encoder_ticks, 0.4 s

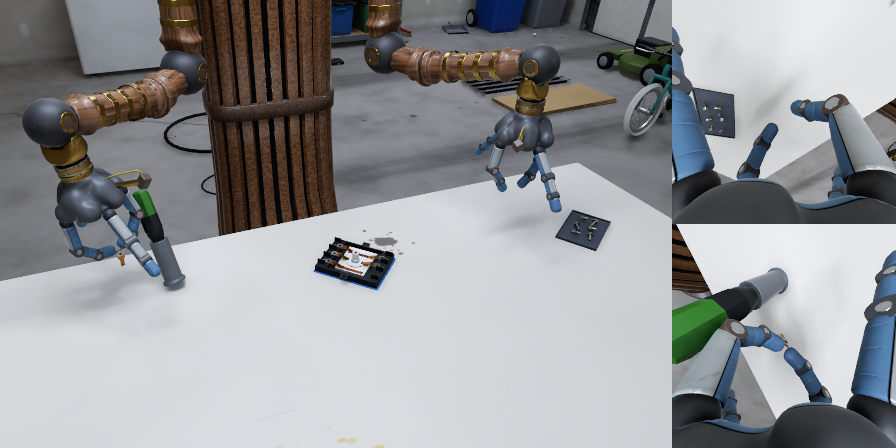R joints 41 -3 -3 105 8 -107 26, 416 -457 111, -1 17 -98, 46 -87 -16, 7, tips 0 -13 163, 143 0 160, 0 13 162, -143 0 160. L joints -5 -1 30 105 1 -104 65, 488 430 130, 0 0 -100, 0 -100 0, 34, tips 0 27 179, 146 0 157, 0 -26 179, -145 0 158. Torso joints 583. Base. Camera 1364 -362 745, -77 30 -56, 36 93 1
2515,2008,2019,3238,2137,827,2342,7,0,-13,163,143,0,160,0,13,162,-143,0,160,1991,2040,2388,3239,2055,864,2790,34,0,27,179,146,0,157,0,-26,179,-145,0,158,583,0,0,2048

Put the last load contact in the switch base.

2516,2005,2020,3243,2143,824,2347,0,0,-11,161,142,0,161,0,9,160,-140,0,163,1989,2040,2386,3241,2057,860,2777,34,0,26,179,146,0,157,0,-26,179,-146,0,158,583,0,0,2048
